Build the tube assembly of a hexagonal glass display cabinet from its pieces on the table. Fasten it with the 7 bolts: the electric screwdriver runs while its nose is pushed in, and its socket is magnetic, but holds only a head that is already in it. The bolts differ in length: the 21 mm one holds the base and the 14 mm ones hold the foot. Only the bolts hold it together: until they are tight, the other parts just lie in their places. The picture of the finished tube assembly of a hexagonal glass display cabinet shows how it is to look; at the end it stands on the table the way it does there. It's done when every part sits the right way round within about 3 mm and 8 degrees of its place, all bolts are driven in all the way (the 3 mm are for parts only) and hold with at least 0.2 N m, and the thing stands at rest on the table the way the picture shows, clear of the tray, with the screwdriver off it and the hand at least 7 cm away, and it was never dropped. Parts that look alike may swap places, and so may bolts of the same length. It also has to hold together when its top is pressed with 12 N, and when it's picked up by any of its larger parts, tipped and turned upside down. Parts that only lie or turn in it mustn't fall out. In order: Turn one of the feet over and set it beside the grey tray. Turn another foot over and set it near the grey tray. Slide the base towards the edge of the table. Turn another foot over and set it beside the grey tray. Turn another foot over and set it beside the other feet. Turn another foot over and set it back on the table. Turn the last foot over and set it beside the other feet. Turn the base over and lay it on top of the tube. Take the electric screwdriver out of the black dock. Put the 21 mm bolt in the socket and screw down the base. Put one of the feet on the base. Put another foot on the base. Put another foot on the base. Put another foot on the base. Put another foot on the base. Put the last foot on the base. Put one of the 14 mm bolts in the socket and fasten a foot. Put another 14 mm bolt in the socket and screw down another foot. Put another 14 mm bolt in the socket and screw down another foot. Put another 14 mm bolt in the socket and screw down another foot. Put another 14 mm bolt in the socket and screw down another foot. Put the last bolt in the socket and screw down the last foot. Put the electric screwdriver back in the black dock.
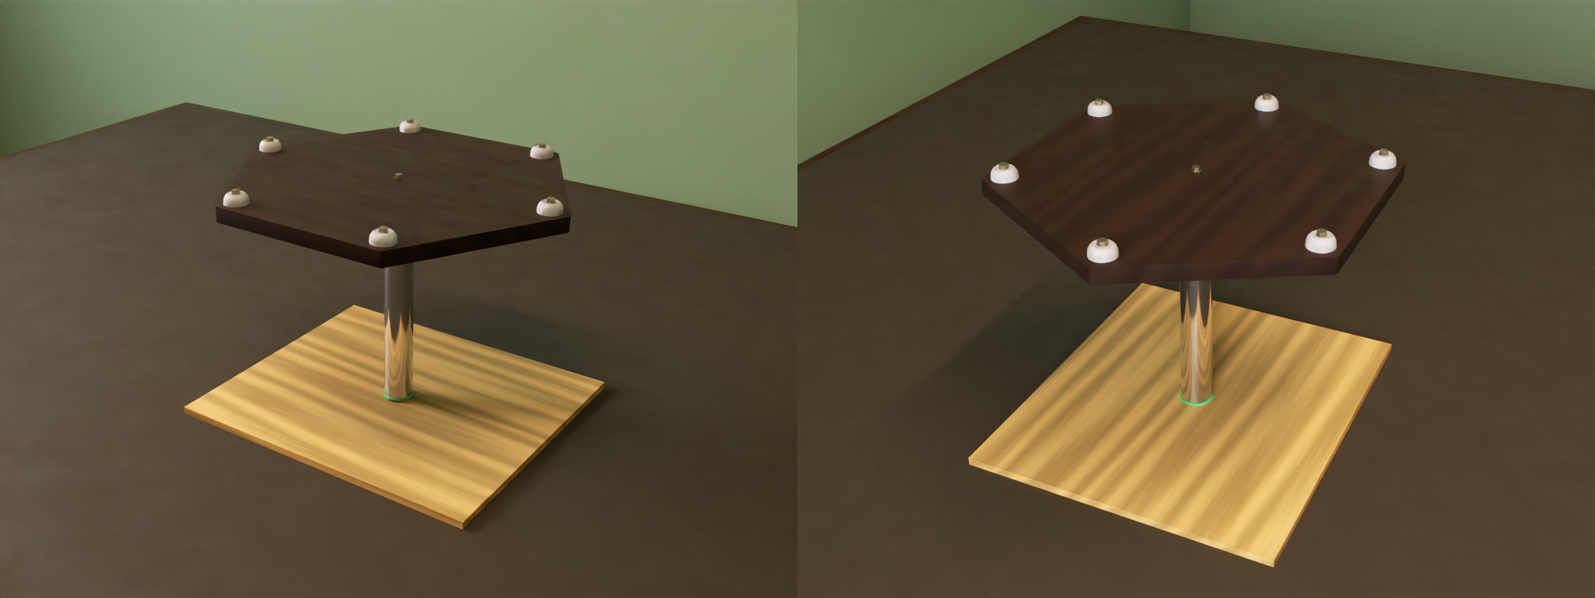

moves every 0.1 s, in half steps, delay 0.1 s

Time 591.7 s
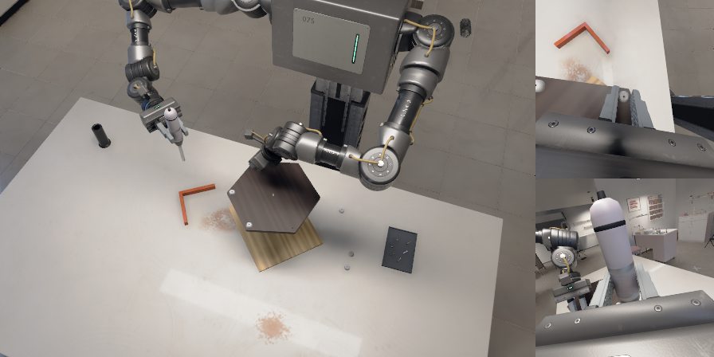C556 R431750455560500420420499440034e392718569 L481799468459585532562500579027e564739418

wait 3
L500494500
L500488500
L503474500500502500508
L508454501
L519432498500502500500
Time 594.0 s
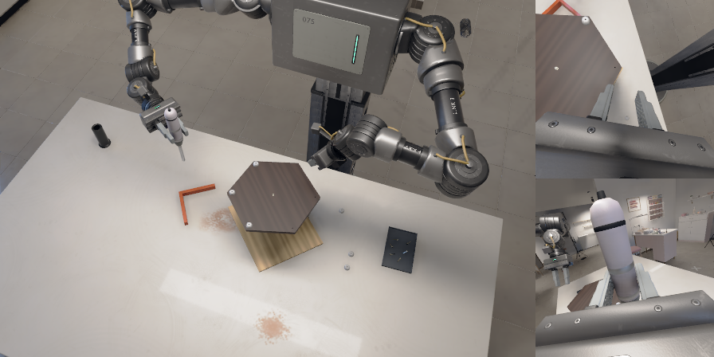C556 R431750455560500420420499440034e392718569 L530785458465585539575500566036e610727405

L549600494499504498500
L546602491499506498500
L544604488
L543604486498504501500
L540604489
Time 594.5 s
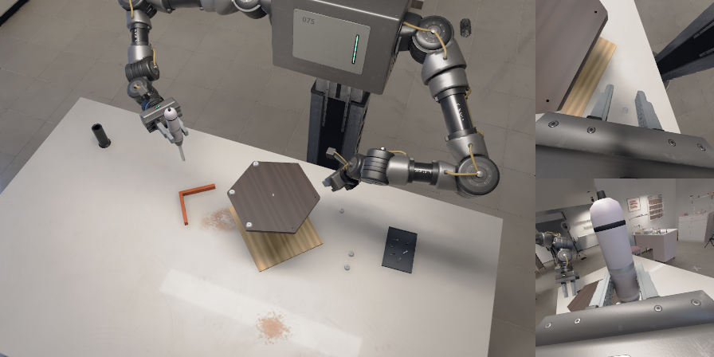C556 R431750455560500420420499440034e392718570 L542810455468585541578500562036e624742413

L535606492500504500500
L532604495
L527594496500502500500
L520574496498502501500
L514552499
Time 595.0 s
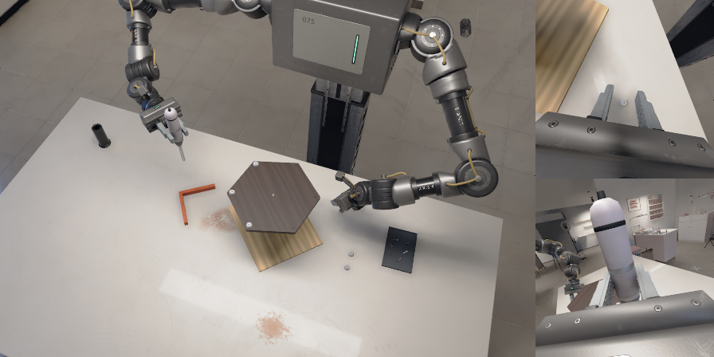C556 R431750455560500420420499440034e392718570 L551836453469585542580500560036e630753421

L507530499
L503512500
hold
hold
hold
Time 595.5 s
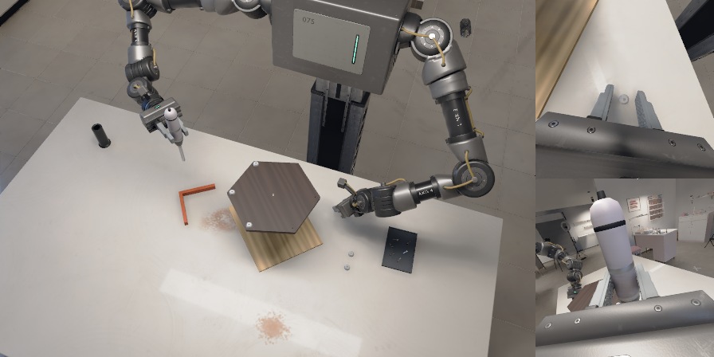C556 R431750455560500420420499440034e392718569 L553843453469585542580500559036e630756423

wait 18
L503502500500500500496
L506506498
L507510497
L506510498500500500496
L506510501
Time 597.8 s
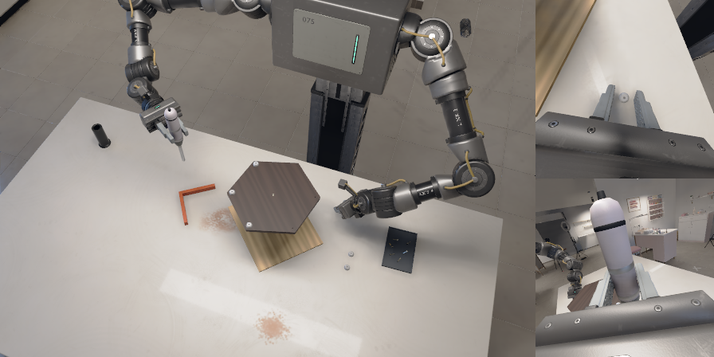C556 R431750455560500420420499440034e392718569 L553844453469585542580500560028e630757423

L503510500
L501510502
L500510500
L500510500
L500510500
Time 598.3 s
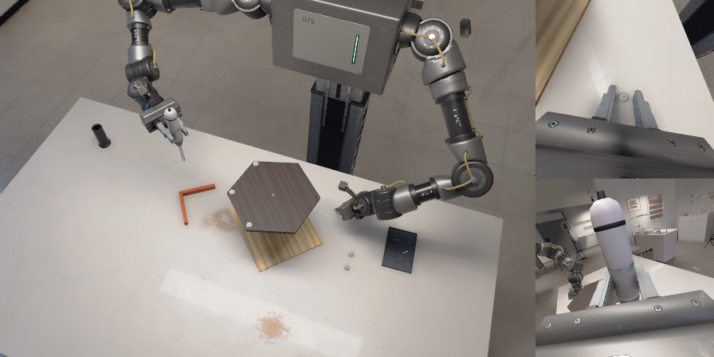C556 R431750455560500420420499440034e392718569 L554847453469585542580500560028e630758424

L501508502
L501508502
L501508502
L501508502
L500500500
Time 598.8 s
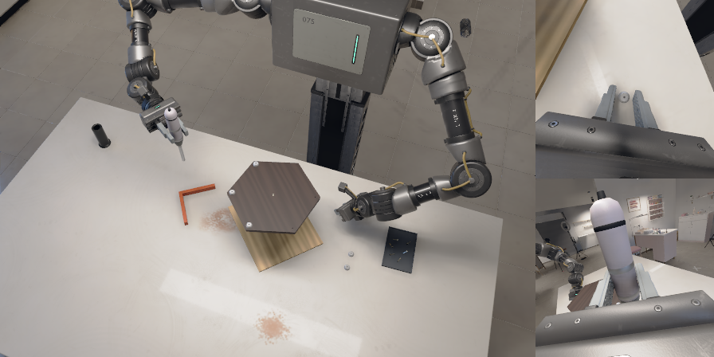C556 R431749455560500420420499440034e392718569 L554849453469585542580500560028e629759424

hold
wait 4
L501500502
L503500500
L503498500500500500496
hold
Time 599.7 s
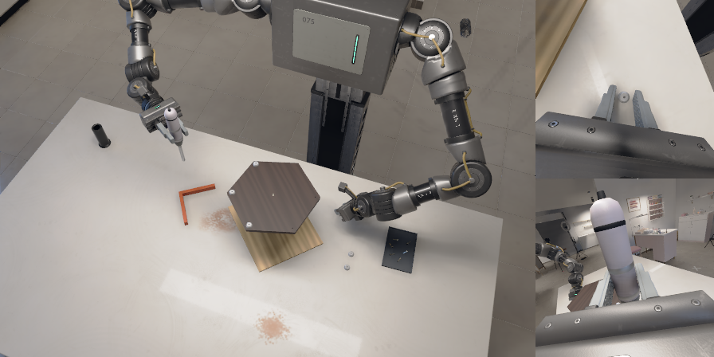C556 R431750455560500420420499440034e392718569 L554849453469585542580500560028e630759424

L500500500500500500496
L500500500500500500496
hold
L500500500500500500496
hold
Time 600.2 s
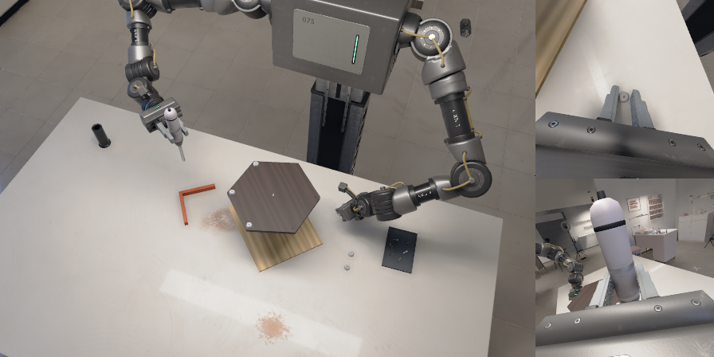C556 R431750455560500420420499440034e392718569 L554849453469585542580500560020e630759424

L500500500500500500496
hold
L500500500500500500496
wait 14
L501494502
L501484502
L501468502
L503452503
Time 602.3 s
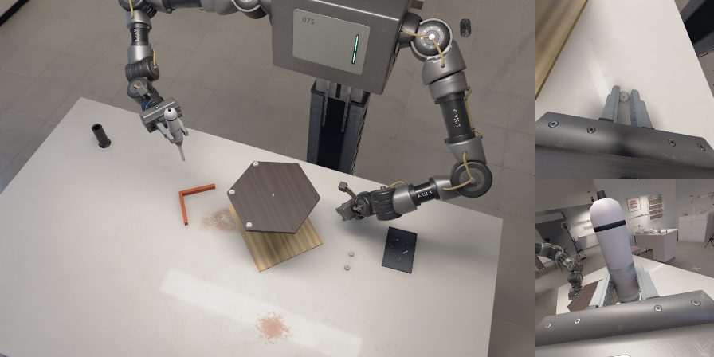C556 R431750455560500420420499440034e392718569 L554847453469585542580500560017e630758424

L505436503500496500500
L505424503500492500500
L503410497500486500500
L499398493500482500500
L490396485499480498500
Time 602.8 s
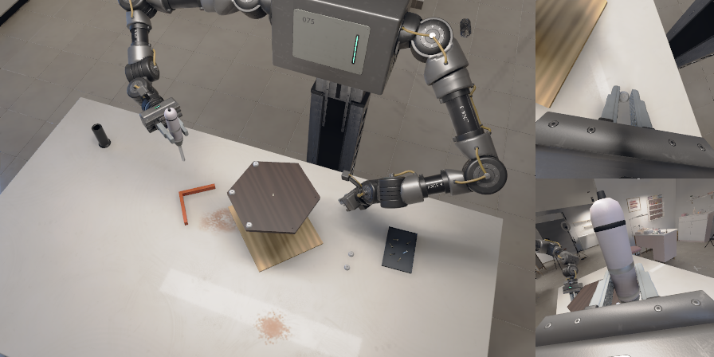C556 R431750455560500420420499440034e392718569 L555833453467586540578500563017e636750421

L480398475499480498500
L467406460502478499500
L458414444502478499500
L450428438500478500500
L444438434500480500500
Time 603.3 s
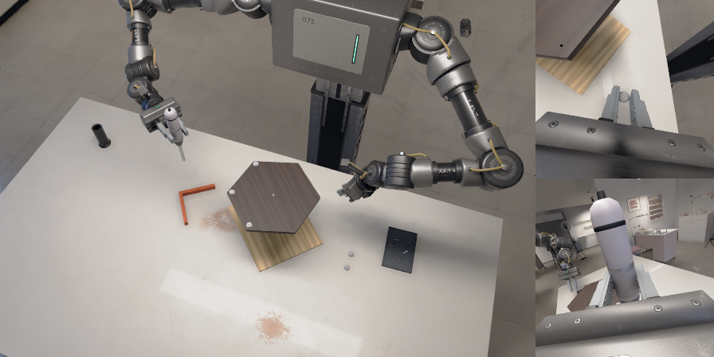C556 R431750455560500420420499440034e392718569 L549806445461586532564500577017e637738415

L442450431501482502500
L437454425501482502500e454466475
L435462419498482501500
L429468416498484501500
L429480418498486501500
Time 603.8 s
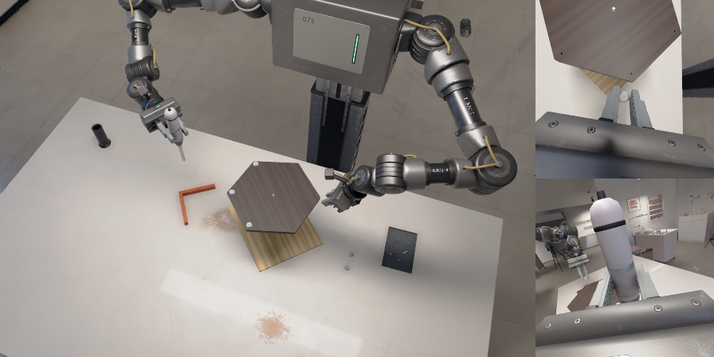C556 R431749455560500420420499440034e392718569 L534793427455586526550500587017e626730409

L429486421500486503500
L437498435500488503500
L450510451498492501500
L465524472
L474532490500498500500
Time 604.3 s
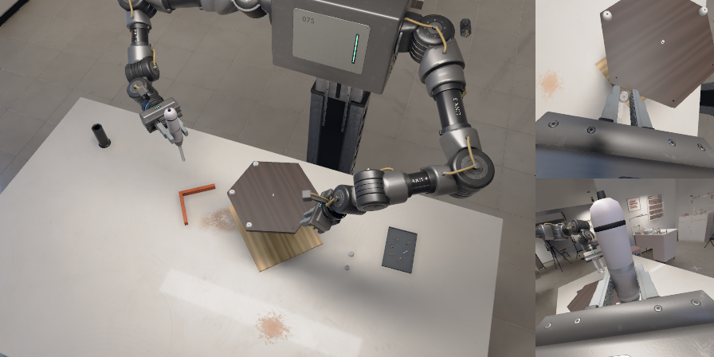C556 R431750455560500420420499440034e392718569 L517791409452585521541500591017e611728406

L484530500500498500500
L491522502
L497512500
hold
hold
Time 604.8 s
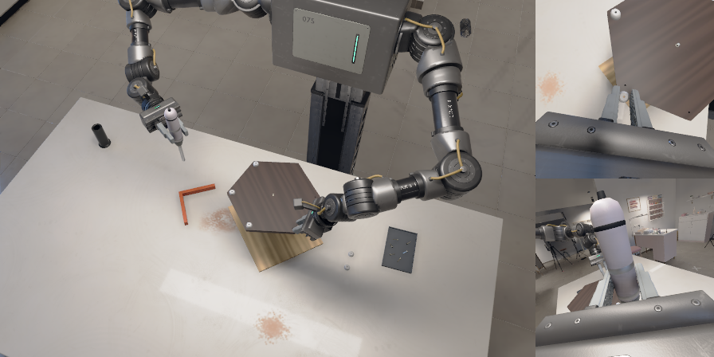C556 R431750455560500420420499440034e392718569 L513797408452585521540500592017e606731406

hold
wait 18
L497500503
L494500505
L489502506
L489502506
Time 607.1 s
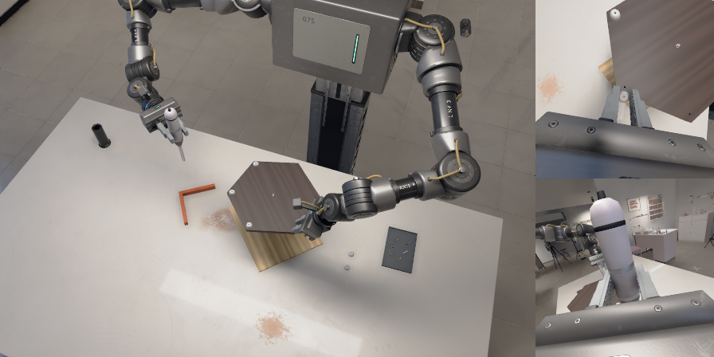C556 R431750455560500420420499440034e392718569 L512798408452585521540500592017e606731406

L489502506
L491500505
L491500505
L491500505
L493502503
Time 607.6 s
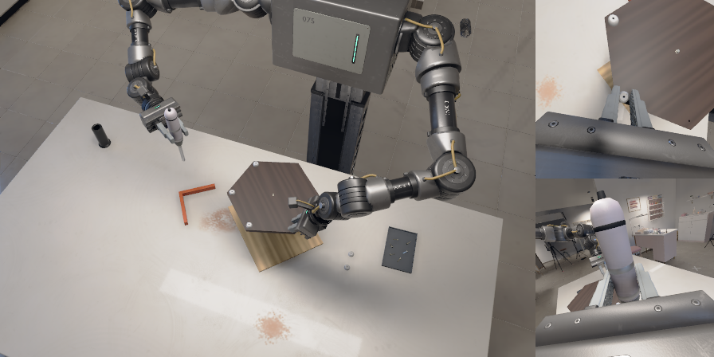C556 R431750455560500420420499440034e392718569 L510798410452585521540500592017e603732406

hold
L500504500
L503504500
L503506500
hold
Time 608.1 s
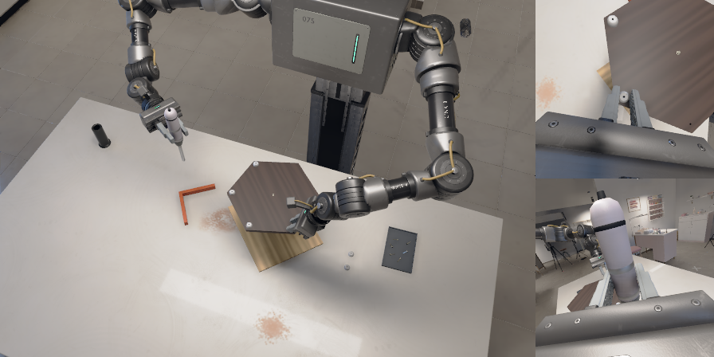C556 R431750455560500420420499440034e392718569 L509799410452585521540500592017e602732407

L500504500
L500500500
hold
hold
hold
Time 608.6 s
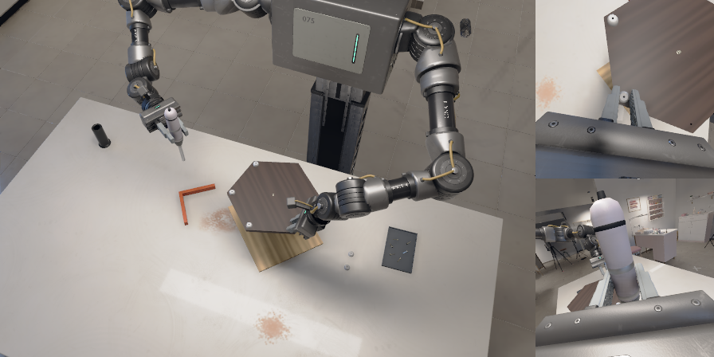C556 R431750455560500420420499440034e392718569 L509799410452585520540500592017e602732407

hold
hold
hold
hold
hold
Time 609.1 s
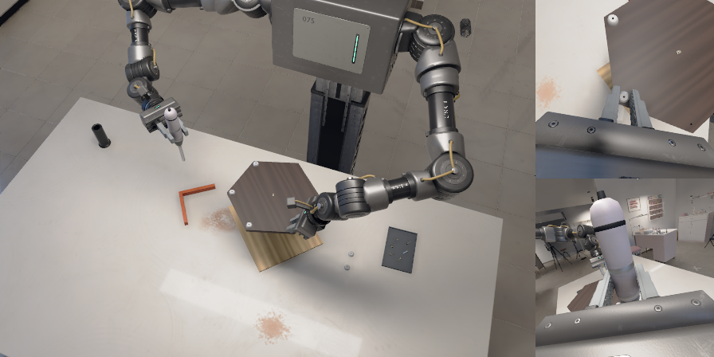C556 R431750455560500420420499440034e392718569 L509799410452585521540500592017e602732407

hold
hold
hold
hold
hold
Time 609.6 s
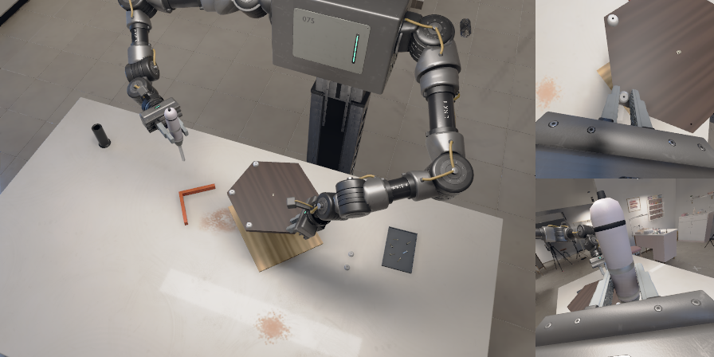C556 R431750455560500420420499440034e392718569 L509799410452585521540500592017e602732407

hold
hold
hold
hold
hold
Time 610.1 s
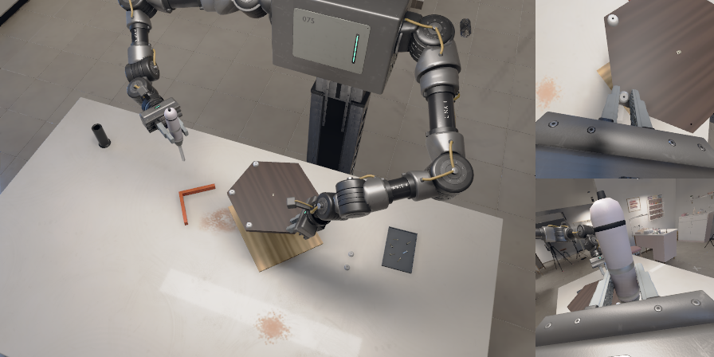C556 R431750455560500420420499440034e392718569 L509799410452585521540500592017e602732407

hold
hold
hold
hold
hold
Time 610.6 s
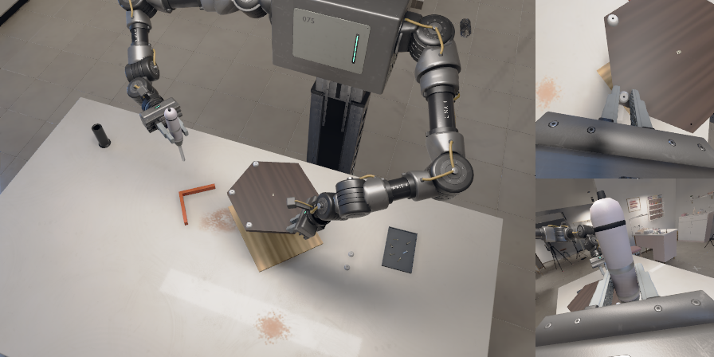C556 R431750455560500420420499440034e392718569 L509799410452585521540500592017e602732407

hold
hold
hold
hold
hold
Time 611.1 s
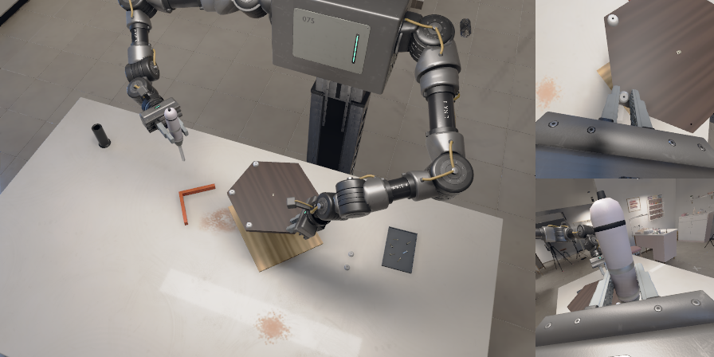C556 R431750455560500420420499440034e392718569 L509799410452585521540500592017e602732407

hold
hold
hold
hold
hold
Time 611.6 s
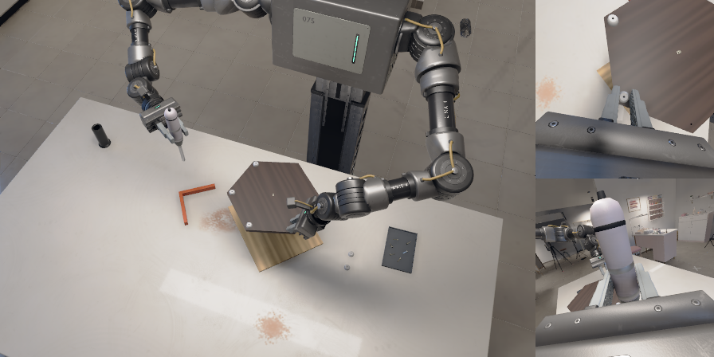C556 R431750455560500420420499440034e392718569 L509799410452585521540500592017e602732407

hold
hold
hold
hold
hold
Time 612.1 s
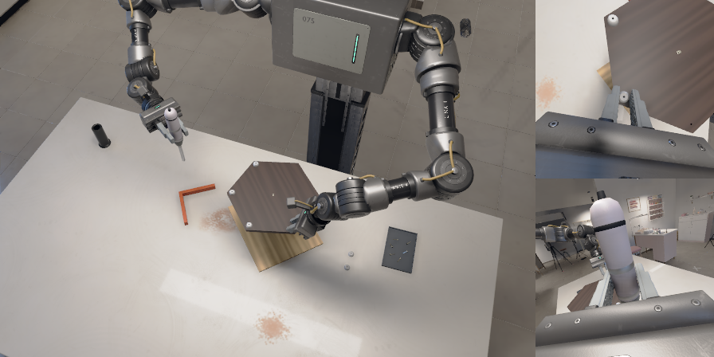C556 R431750455560500420420499440034e392718569 L509799410452585521540500592017e602732407

hold
hold
hold
L501500502500500500515
L501500502500500500511
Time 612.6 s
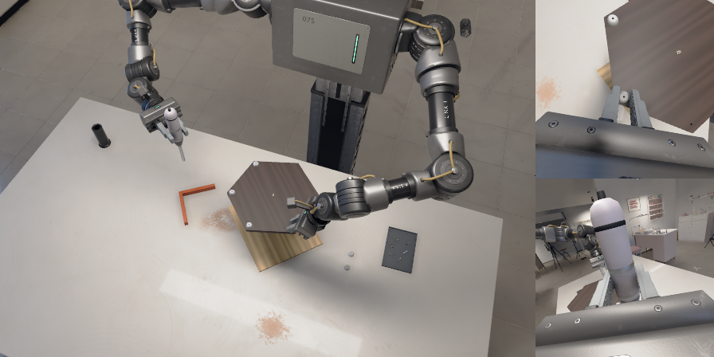C556 R431750455560500420420499440034e392718569 L509799410452585521540500592017e602732407

hold
hold
hold
hold
L500498500
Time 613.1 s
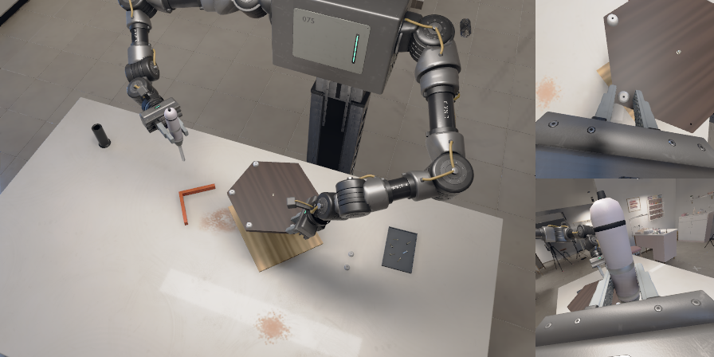C556 R431750455560500420420499440034e392718569 L509799410452585521540500592028e602732407

L500492500
L502484499500500500508
L507466499
L517450502
L535438502
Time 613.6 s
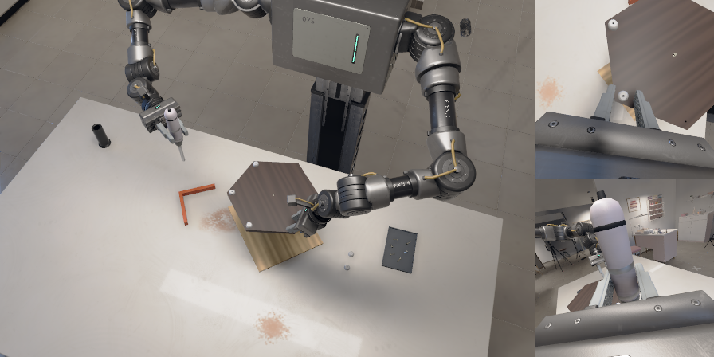C556 R431750455560500420420499440034e392718569 L510795410452585520540500592036e603731406

L555438502
L578454501
L589480502
L592516503
L585548503
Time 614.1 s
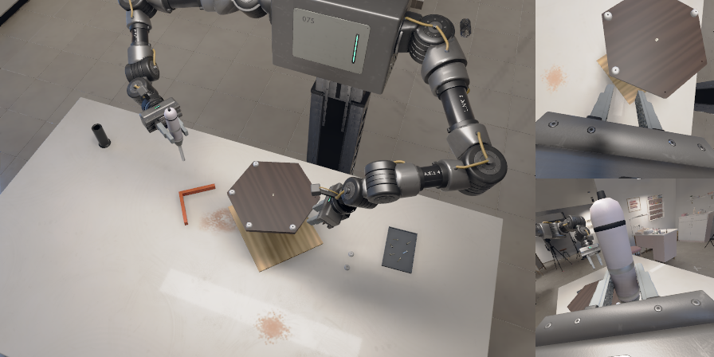C556 R431750455560500420420499440034e392718569 L526784410452585520540501592036e618724406

L573574505
L563586505
L554596503
L550602501
L547606501
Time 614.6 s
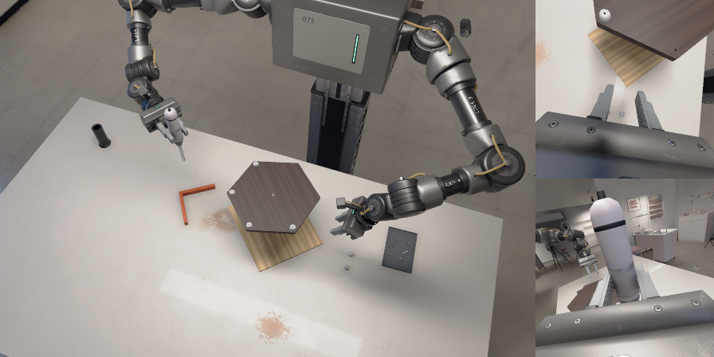C556 R431750455560500420420499440034e392718569 L543804411452585521540500592036e633732412

L544604500
L541606500
L538606500
L534598501
L530588502
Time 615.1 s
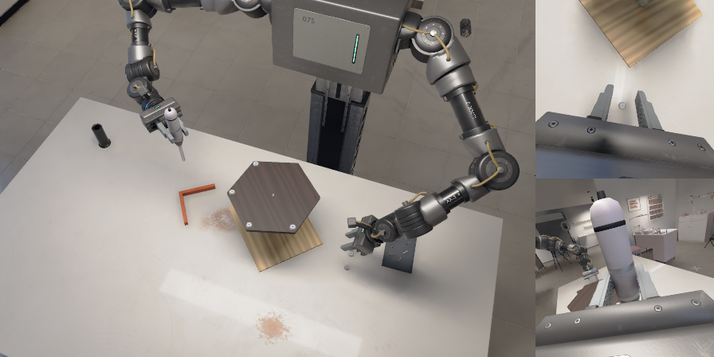C556 R431749455560500420420499440034e392718569 L552828411452585521540500592036e637744419

L518564501
L511544501
L506522501
hold
hold
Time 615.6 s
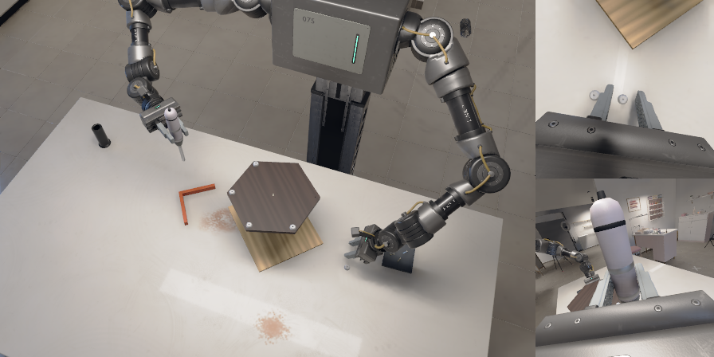C556 R431750455560500420420499440034e392718569 L557844411452585521540500592036e636751422

hold
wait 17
L503502500500500500496
L506504501
L507508499
L507508499500500500496
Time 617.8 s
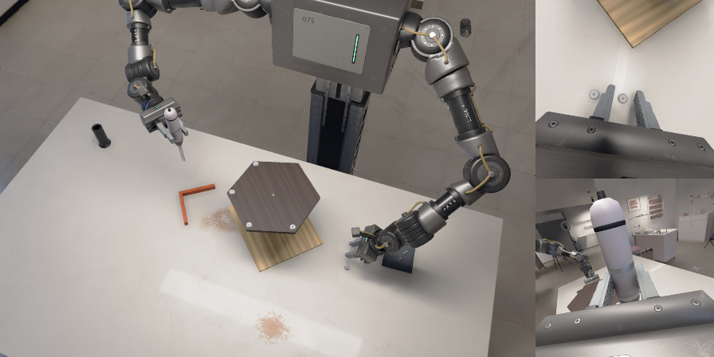C556 R431750455560500420420499440034e392718569 L557844411452585521540500592032e636751422

L506510501
L503510500
L500510500
L500510500
L501510502
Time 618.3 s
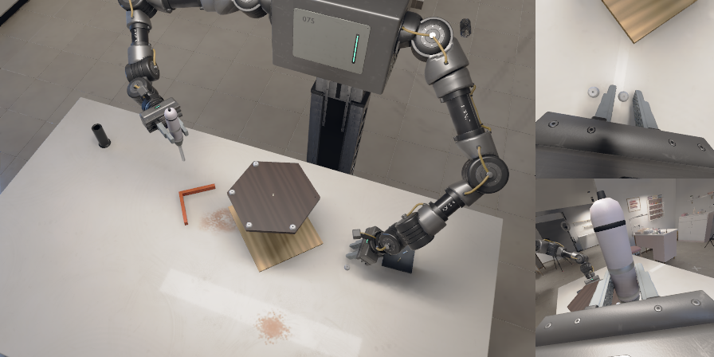C556 R431750455560500420420499440034e392718569 L558847411452585521540500592028e636752422

L501510502
L500508500
L500508500
L500506500
L501506502
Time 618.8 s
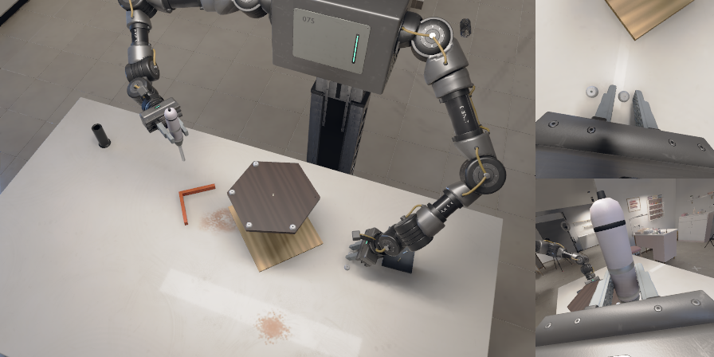C556 R431750455560500420420499440034e392718569 L558849411452585521540500592028e635753423

L500500500
hold
hold
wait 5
L501500502500500500496
hold
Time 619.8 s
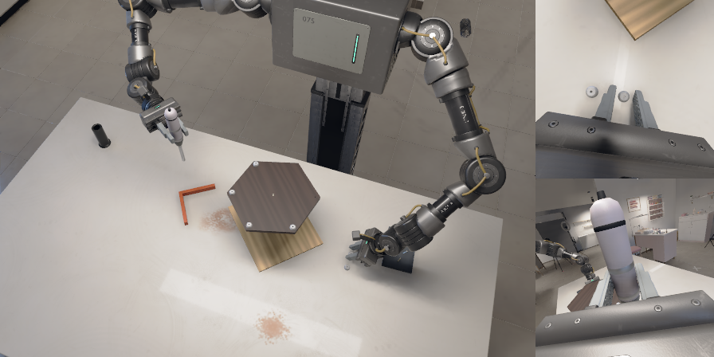C556 R431750455560500420420499440034e392718569 L558849411452585521540500592028e635753423

hold
L500500500500500500496
hold
L500500500500500500496
hold
